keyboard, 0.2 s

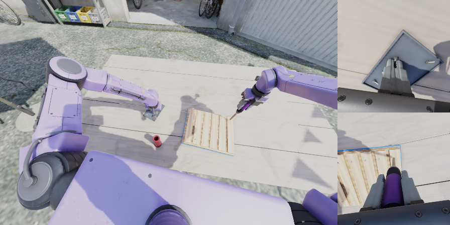R 413 524 342, 0 100 0, 99 0 -16, 30. L -94 687 406, 1 99 16, -100 0 5, 4. Base. Camera 1466, 0 86 50, 100 0 0

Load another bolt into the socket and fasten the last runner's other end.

R> d1 f2 w1 x10 L> f1 s4 z3
